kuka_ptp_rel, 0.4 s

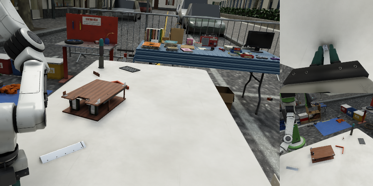R joints 23 51 65 44 -47 -77 -16, 694 -447 783, 0 0 -100, 74 68 0, 23. Torso joints 531. Base. Camera 1040 -853 1266, -8 93 -36, 99 12 7

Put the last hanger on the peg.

PTP_REL {A1 0.13, A2 0.00, A3 0.26, A4 0.54, A5 0.47, A6 -0.17, A7 -0.78}
